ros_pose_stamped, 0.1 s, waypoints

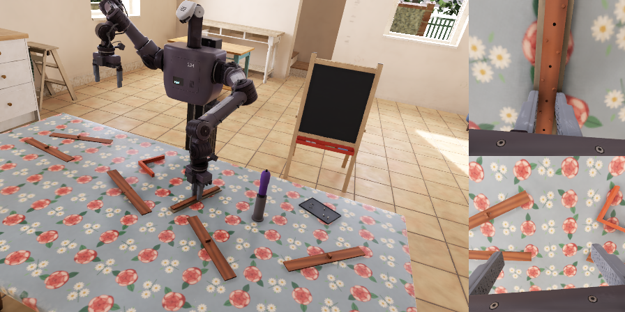R 446 -207 342, 0 0 -100, 0 100 0, 110. L 593 333 21, 0 0 -100, 37 93 0, 21. Base. Camera 1570 793 781, -84 -28 -46, -37 92 12
right_pose: {position: {x: 0.4461, y: -0.2071, z: 0.3421}, orientation: {x: 0.000, y: -1.000, z: 0.000, w: 0.001}}
right_gripper: {position: 0.1100}
left_pose: {position: {x: 0.5925, y: 0.3330, z: 0.0209}, orientation: {x: -0.191, y: -0.982, z: 0.000, w: 0.002}}
left_gripper: {position: 0.0208}
base: {forward: 0.0000, left: 0.0000, turn_left: 0.000}

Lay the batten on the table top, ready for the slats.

right_pose: {position: {x: 0.4461, y: -0.2064, z: 0.3422}, orientation: {x: 0.000, y: -1.000, z: 0.000, w: 0.001}}
left_pose: {position: {x: 0.5924, y: 0.3330, z: 0.0202}, orientation: {x: -0.191, y: -0.982, z: -0.001, w: 0.003}}
left_gripper: {position: 0.0448}
base: {forward: 0.0001, left: -0.0001, turn_left: -0.001}
